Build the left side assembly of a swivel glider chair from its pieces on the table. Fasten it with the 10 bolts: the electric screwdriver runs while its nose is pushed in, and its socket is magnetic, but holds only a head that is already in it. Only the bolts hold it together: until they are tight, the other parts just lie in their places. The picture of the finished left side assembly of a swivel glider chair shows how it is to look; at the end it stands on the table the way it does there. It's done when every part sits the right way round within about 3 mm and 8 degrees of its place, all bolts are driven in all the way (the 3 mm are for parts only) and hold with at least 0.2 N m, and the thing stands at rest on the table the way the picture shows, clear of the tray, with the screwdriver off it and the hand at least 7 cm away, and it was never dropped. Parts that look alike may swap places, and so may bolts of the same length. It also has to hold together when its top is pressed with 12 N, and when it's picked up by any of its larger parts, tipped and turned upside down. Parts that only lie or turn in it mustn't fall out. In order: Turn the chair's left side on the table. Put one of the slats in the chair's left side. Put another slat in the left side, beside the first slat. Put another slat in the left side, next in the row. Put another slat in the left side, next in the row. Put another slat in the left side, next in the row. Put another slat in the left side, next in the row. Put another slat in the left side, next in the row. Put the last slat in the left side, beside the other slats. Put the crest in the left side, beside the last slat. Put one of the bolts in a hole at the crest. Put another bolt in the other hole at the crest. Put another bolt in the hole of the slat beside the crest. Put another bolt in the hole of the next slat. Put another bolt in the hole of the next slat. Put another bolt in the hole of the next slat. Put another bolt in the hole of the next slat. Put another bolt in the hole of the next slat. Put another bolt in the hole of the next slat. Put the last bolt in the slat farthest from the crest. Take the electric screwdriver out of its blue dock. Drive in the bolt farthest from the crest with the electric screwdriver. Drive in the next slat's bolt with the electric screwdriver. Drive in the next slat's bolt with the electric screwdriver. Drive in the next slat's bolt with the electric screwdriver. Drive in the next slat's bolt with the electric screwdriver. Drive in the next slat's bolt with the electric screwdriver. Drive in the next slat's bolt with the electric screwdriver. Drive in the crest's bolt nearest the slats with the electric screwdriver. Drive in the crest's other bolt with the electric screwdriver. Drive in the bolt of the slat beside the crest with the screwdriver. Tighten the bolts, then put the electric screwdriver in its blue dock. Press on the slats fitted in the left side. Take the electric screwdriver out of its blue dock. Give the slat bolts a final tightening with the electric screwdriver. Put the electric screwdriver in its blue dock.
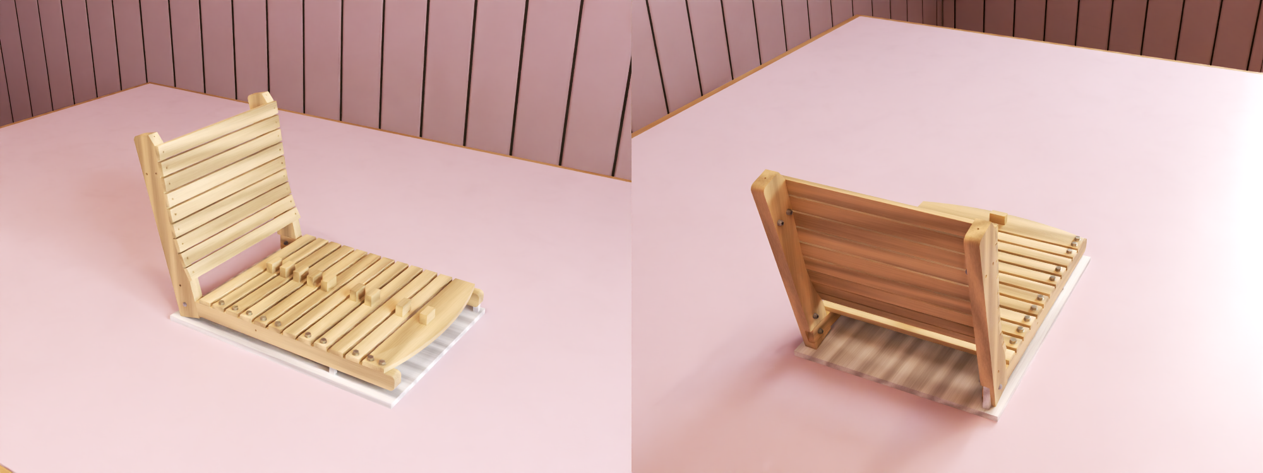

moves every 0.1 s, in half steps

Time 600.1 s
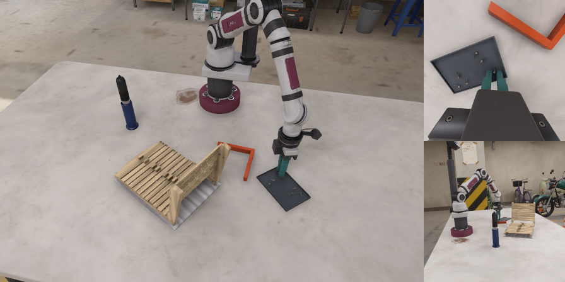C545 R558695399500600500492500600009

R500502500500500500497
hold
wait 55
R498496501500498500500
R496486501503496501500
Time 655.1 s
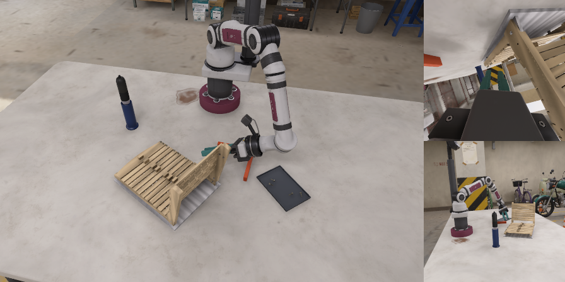C545 R498677406412541523459456420015

R569514484453548477500
R570520482453548477500
R572522481453550479500
R573524478455552479500
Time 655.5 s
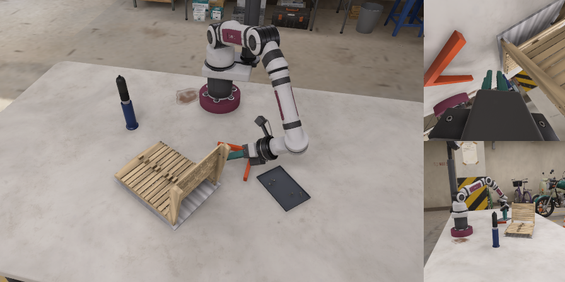C545 R513681403429562534430444457010

R574522476455552479500
R577518472456552480500
R578514470458552480500
R578514468460554479500
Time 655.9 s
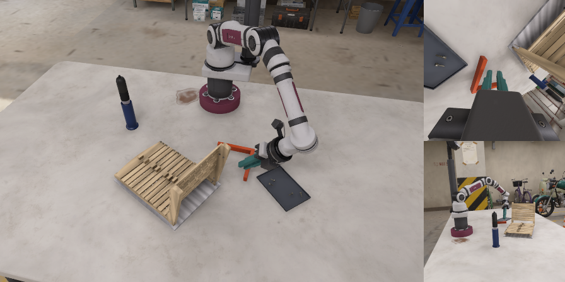C545 R528684397451580534415447502010

R577510466460554479500
R579508465462556480500
R580504463464556479500
R579504461464556479500
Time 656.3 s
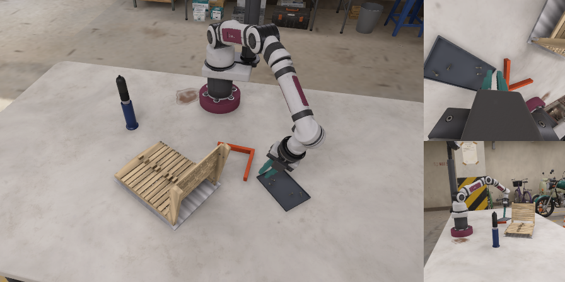C545 R544685390474593525419465547010

R577504462465558481500
R576506462467558481500
R569512463469554482500
R563520463469552482500
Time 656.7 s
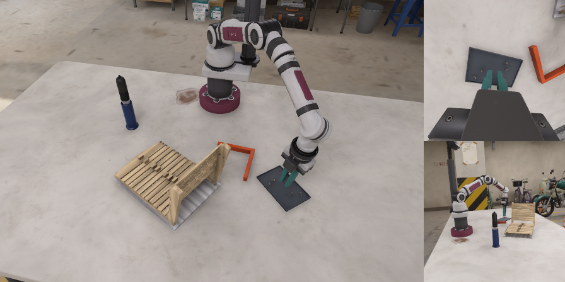C545 R559687382492599510441487580010

R547522471477542485500
R531518481483530489500
R518512491491516493500
hold
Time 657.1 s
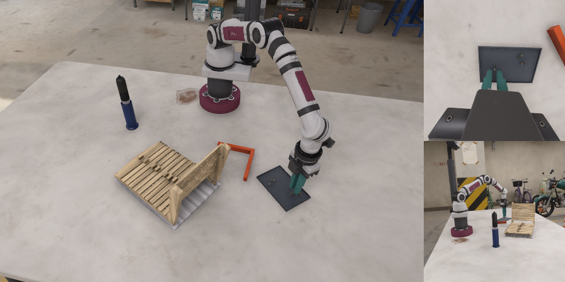C545 R565690379499600501457499590010

hold
hold
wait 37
R500502500
R500506500498498501500
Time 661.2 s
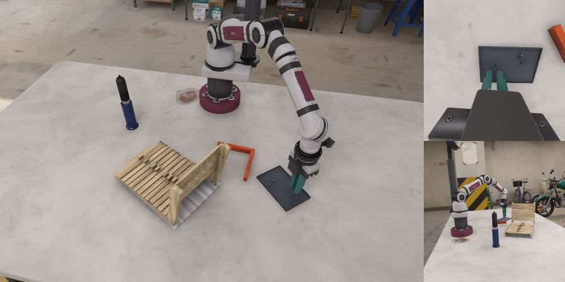C545 R565690379500600501457499590010

R500512500
R501516502500496500500
R501518502500496500500
R501514502
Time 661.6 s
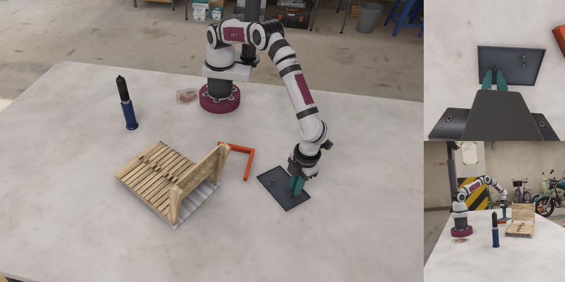C545 R565693379499600500455499589010

R500510500
R500508500
hold
hold
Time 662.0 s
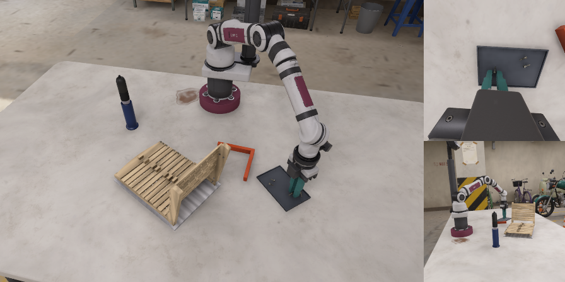C545 R565695379499600500454500589010

hold
R500502500500500500497
hold
hold
R500502500500500500497
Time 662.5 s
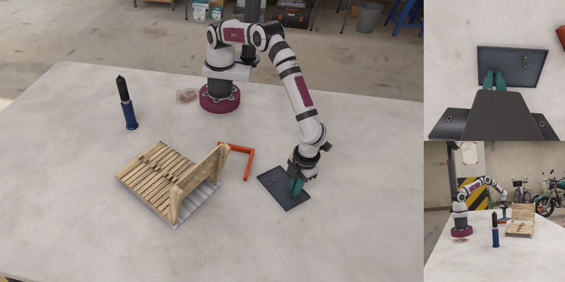C545 R565695379499600500454500589007

hold
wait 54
R499496503503498501500
R499490503
R491476505505490502500
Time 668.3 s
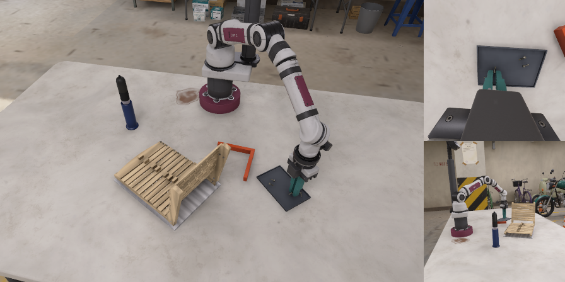C545 R565694380499600501454499589006

R476464511511478506500
R460462520518464512500
R447468529524452517500
R436476533528446517500
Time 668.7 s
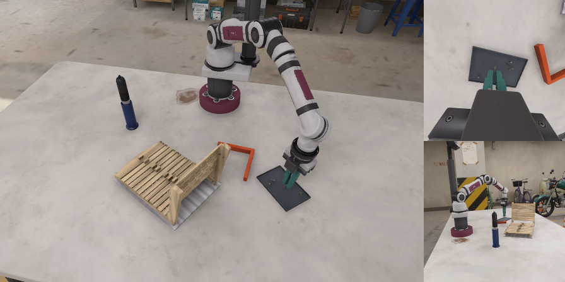C545 R558687383491599510435486575006

R430482535532444518500
R426486535535444519500
R423486534535444519500
R420486533536444521500
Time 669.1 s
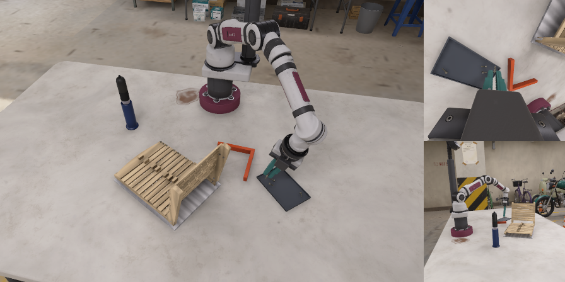C545 R543684390473593525415465539006

R422484530536444521500
R422484530538446522500
R422484530540446521500
R423484529542446520500
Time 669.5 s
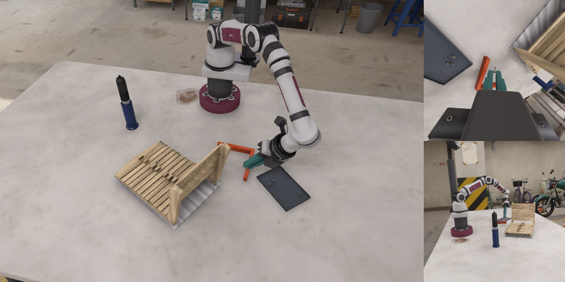C545 R528680396450580533414449494006

R425482527543446522500
R426482524545448523500
R428484524545448523500
R427484522547450523500
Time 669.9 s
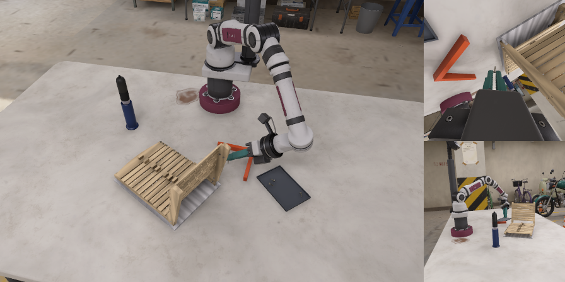C545 R513677401428562532432447449006

R430482518547450523500
R430484514548452524500
R433488511548452524500
R436492507550454524500
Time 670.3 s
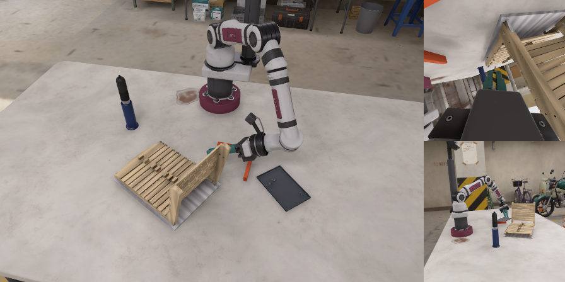C545 R499674404411540522462462415006

R439496504550454524500
R446504504549456522500
R450516504548458520500
R463528504538466515500
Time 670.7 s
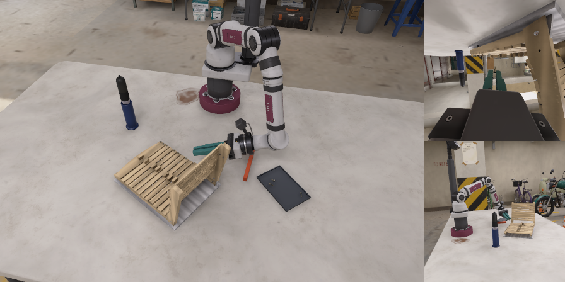C545 R487675405402522504495492400006

R477536502525476510500
R489532500515486505500
R496524500
R498514501
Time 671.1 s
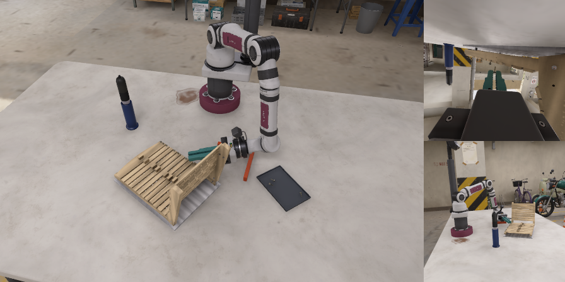C545 R484681405402517495506505400006

hold
hold
hold
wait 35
R500502500
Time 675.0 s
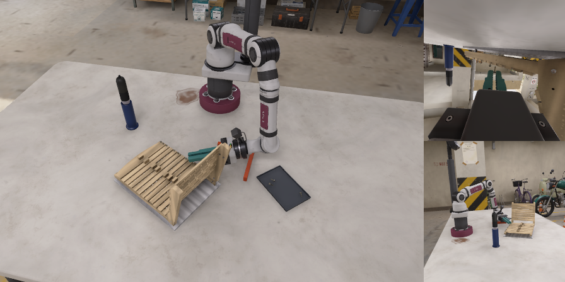C545 R484682405402517495506504400006

R500504500
R500506500
hold
R498504501
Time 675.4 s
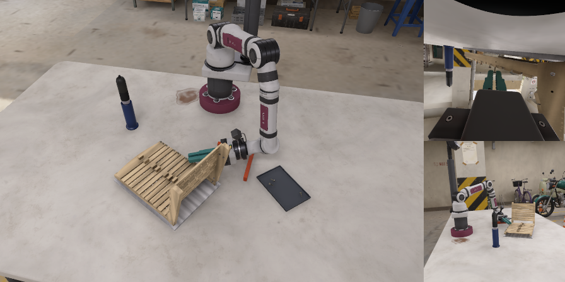C545 R484682405402517495506504400006

hold
R501502502
hold
hold
R500500500
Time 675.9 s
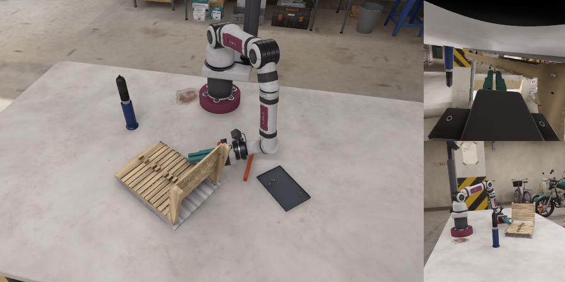C545 R484683406402517495506504400006

hold
hold
R500502500
R502506499
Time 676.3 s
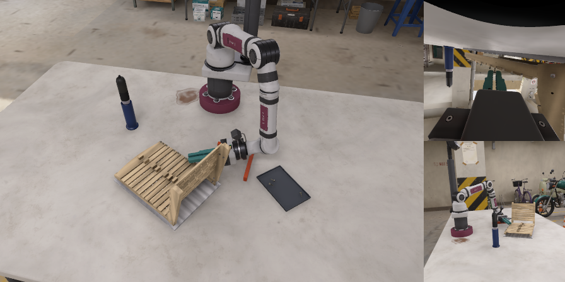C545 R484683406402517495506504400006

R502508499
R501508502
hold
R501504502
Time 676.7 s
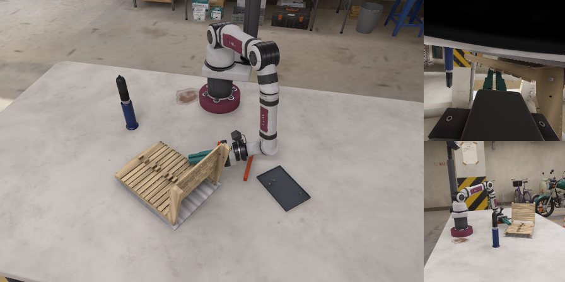C545 R484684405402517494506504400006

hold
hold
hold
hold
R501502502502500499506
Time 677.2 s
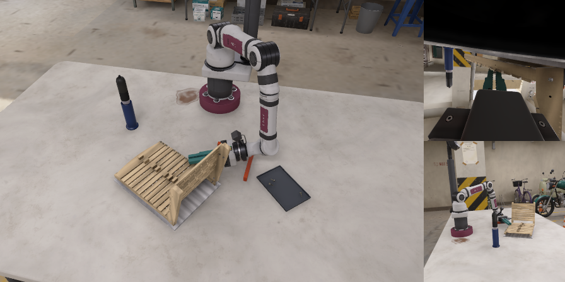C545 R484684405402517494507504400006

hold
hold
hold
hold
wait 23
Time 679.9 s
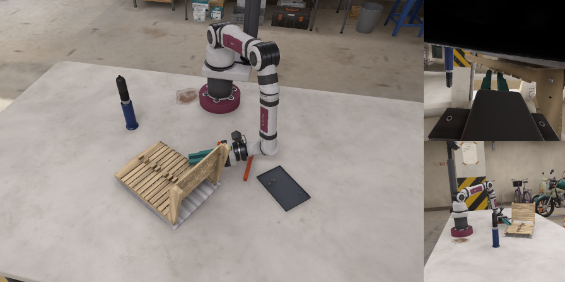C545 R484684406402517494507505400012

R500494500
R502484499497502497500
R513472499489510494500
R527464498480520486500
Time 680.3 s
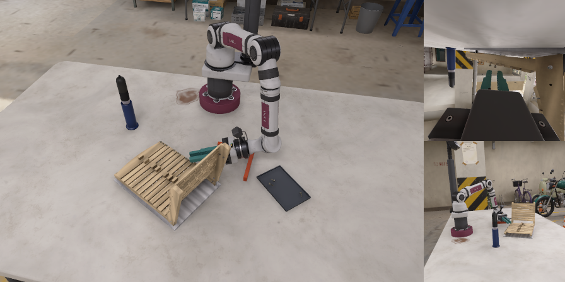C545 R486680406402520498502500400012

R545470495469530480500
R561480492460538475503
R575492488457542472500
R580500486458544469500
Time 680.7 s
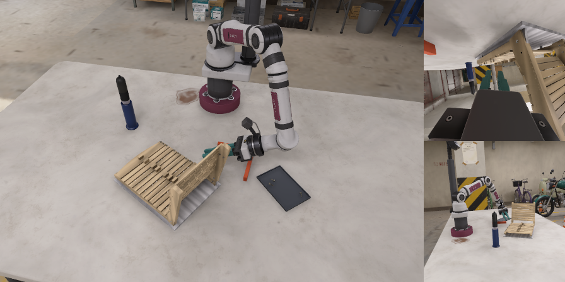C545 R499677404409539515474475407015

R583506483457544467495
R586512478458544465500
R589516474458544465500
R590516472459544466500
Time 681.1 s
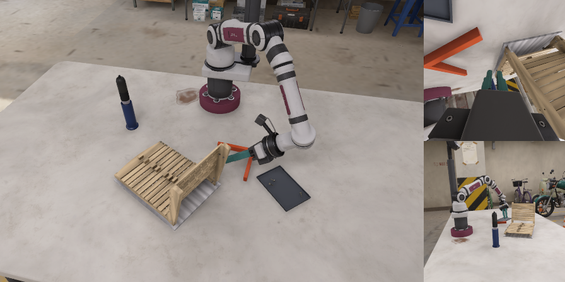C545 R516679399428564525440460430010

R592516471462544468500
R593516469462546468500
R595516463461546466500
R596514461463548465500
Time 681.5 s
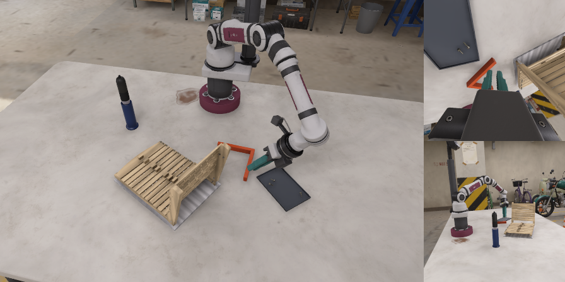C545 R535682393452584524415462464010

R598512460466548466500
R597514458468548467500
R596516459468548467500
R594518460468550467500
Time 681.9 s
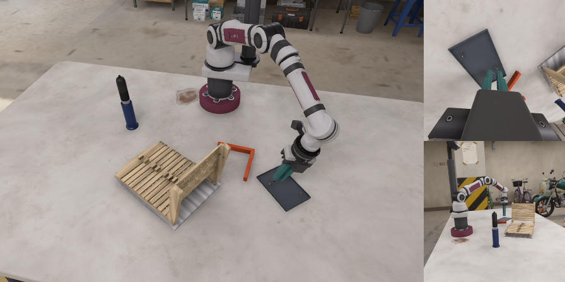C545 R555685385478596515403478503010

R587520460471548468500
R577524462474544471500
R558524471481532477500
R538522481488522485500
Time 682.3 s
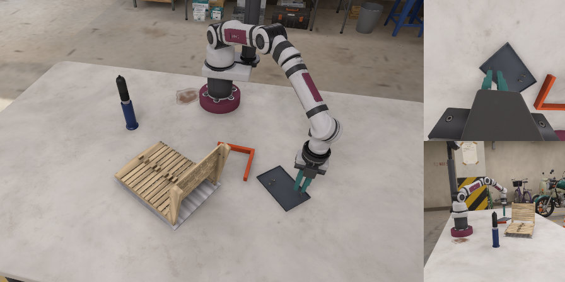C545 R569689378497600503405496531010

R518514491493512492500
hold
hold
hold
hold
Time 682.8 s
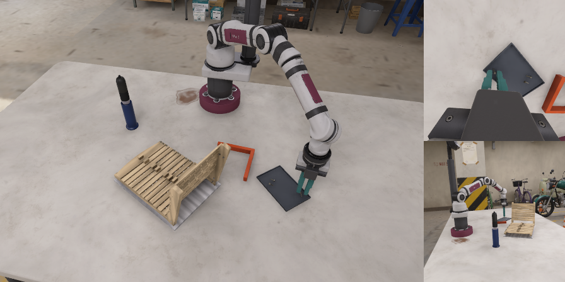C545 R570691377499600501406499535010

hold
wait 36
R500502500500494500500
R499506498500486500500
R499512498500478500500
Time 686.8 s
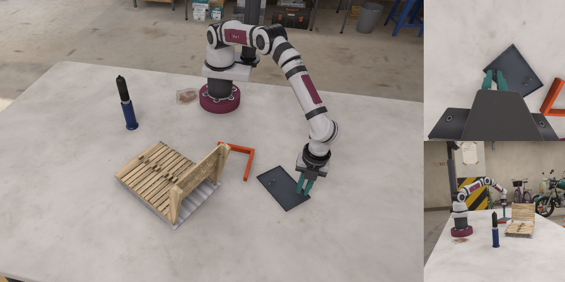C545 R570691377499600501404499529010

R499516498500472500500
R500516500500474500500
R500512500500482500500
R500510500
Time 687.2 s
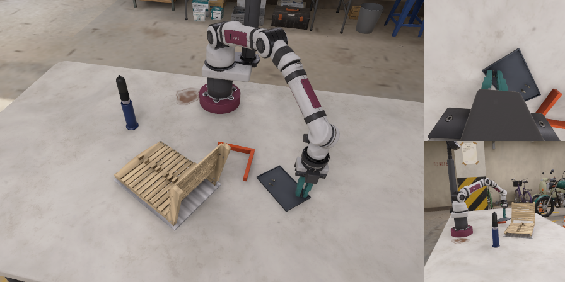C545 R570694377499600501401499513010

hold
R500504500
hold
R500502500500500500497
hold
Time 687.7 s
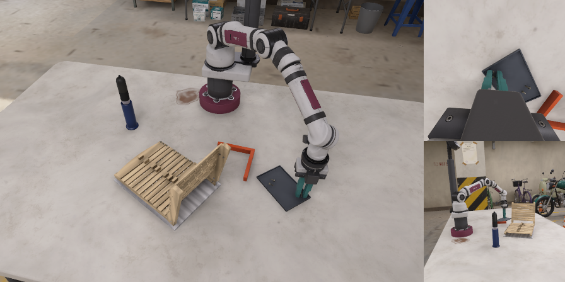C545 R570695377499600501401499513010

hold
hold
R500502500500500500497
hold
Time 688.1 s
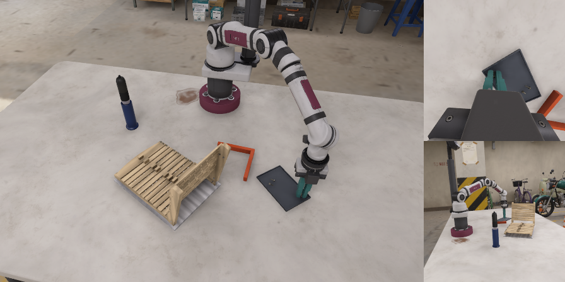C545 R570695377499600501401499513006

hold
R500502500500500500507
hold
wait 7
R498498501
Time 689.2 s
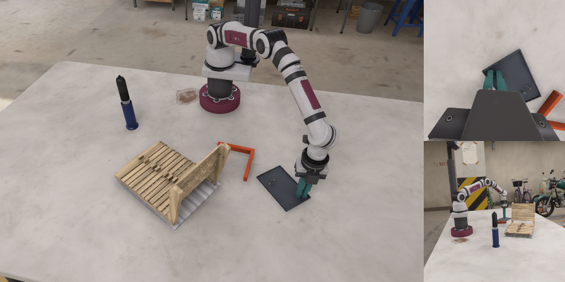C545 R570695377499600501401499513007

R496494500
R492492497
R484496493
R484500493
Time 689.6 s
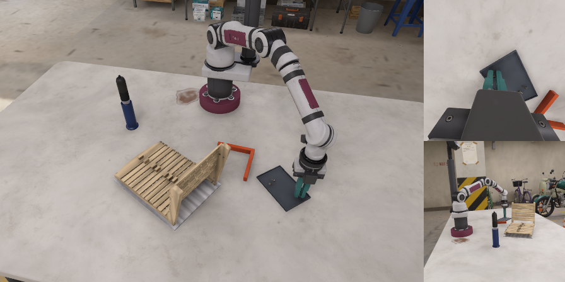C545 R568694376499600501401499513007

R490506495
R497506499
R500504500
R500502500500500500514
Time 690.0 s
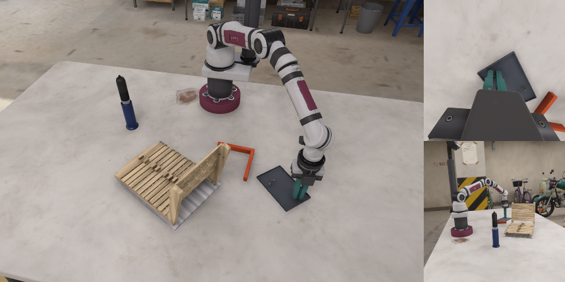C545 R567695376499600501401499513007

R500500500500500500505
hold
hold
R501500502
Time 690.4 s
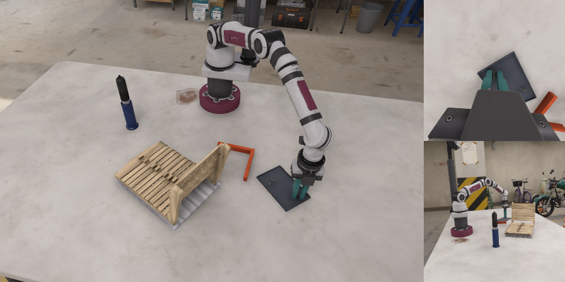C545 R567695376499600501401499513012

R500500504
R501500508
R502498512
R503496514
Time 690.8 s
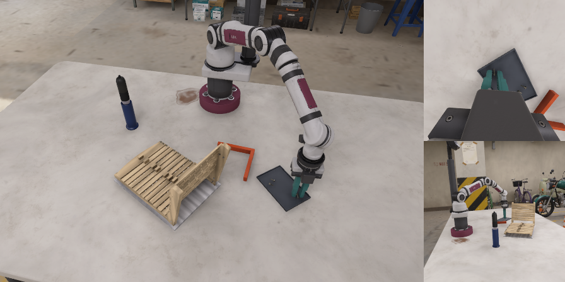C545 R567695378499600501401499513012

R501498513
R499500509
hold
hold
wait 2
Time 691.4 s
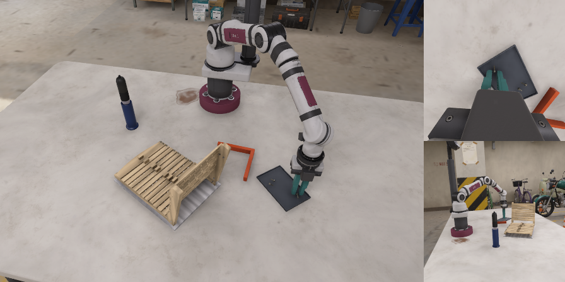C545 R567695379499600501401499513012

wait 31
R500500500500498500500
R500502500500490500500
R499502498500482500500
R499502498500480500500
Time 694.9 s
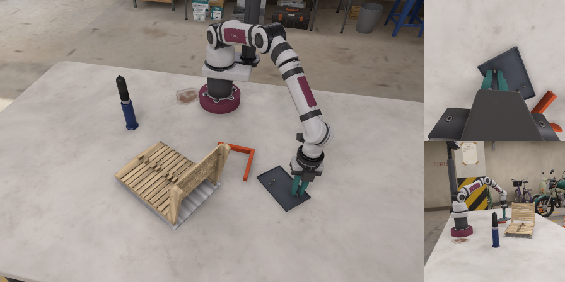C545 R567695379499600501400499505012

R499502496500482500500
R499502498
R499502498500496500500
hold
